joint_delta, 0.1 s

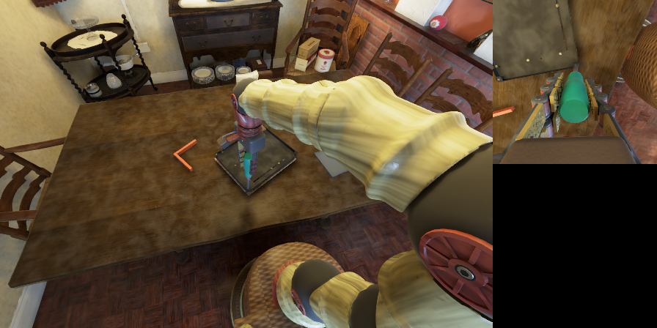R joints -12 -17 26 109 0 61 83, 420 80 978, 1 -1 -100, -95 -32 -1, 33. Torso joints 55. Base. Camera 44 176 1536, 56 -13 -82, -22 -97 0

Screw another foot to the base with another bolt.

R498500500500496503504467 B500500500
